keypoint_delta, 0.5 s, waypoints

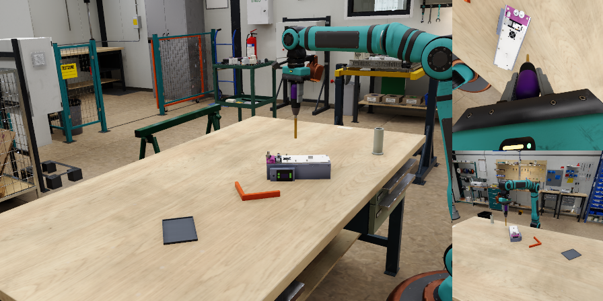R 251 319 1634, -1 100 0, -52 -1 86, 34. Base. Camera 1361, -1 30 95, 100 5 0

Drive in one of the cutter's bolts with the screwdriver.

R398526466477499525520500472 B500500500
